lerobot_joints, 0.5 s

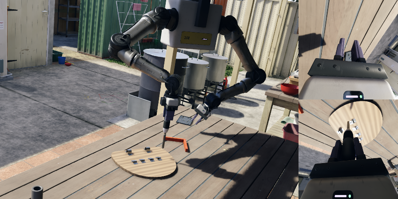R joints 53 55 -84 102 64 -71 -28, 446 -308 237, 0 0 -100, 98 -20 0, 31. L joints 26 37 -105 105 31 -35 -136, 135 67 70, -16 -49 -86, -62 -62 48, 22. Torso joints 572. Base. Camera 1803 -1072 801, -86 41 -30, 39 91 13
{"right_j1.pos": 53.0, "right_j2.pos": 55.2, "right_j3.pos": -83.9, "right_j4.pos": 102.4, "right_j5.pos": 63.8, "right_j6.pos": -71.2, "right_j7.pos": -28.2, "right_grip.pos": 33, "left_j1.pos": 26.2, "left_j2.pos": 37.0, "left_j3.pos": -104.6, "left_j4.pos": 105.5, "left_j5.pos": 31.2, "left_j6.pos": -35.2, "left_j7.pos": -135.6, "left_grip.pos": 23, "t1.pos": 571.7, "forward.pos": 0.0, "left.pos": 0.0, "turn_left.pos": 0.0}

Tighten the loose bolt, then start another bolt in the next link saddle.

{"right_j1.pos": 52.8, "right_j2.pos": 56.7, "right_j3.pos": -83.5, "right_j4.pos": 100.0, "right_j5.pos": 64.9, "right_j6.pos": -69.8, "right_j7.pos": -31.8, "right_grip.pos": 0, "left_j1.pos": 11.9, "left_j2.pos": 37.4, "left_j3.pos": -108.3, "left_j4.pos": 107.4, "left_j5.pos": -10.4, "left_j6.pos": -42.6, "left_j7.pos": -143.9, "left_grip.pos": 23, "t1.pos": 570.4, "forward.pos": 0.1, "left.pos": -0.2, "turn_left.pos": 0.0}
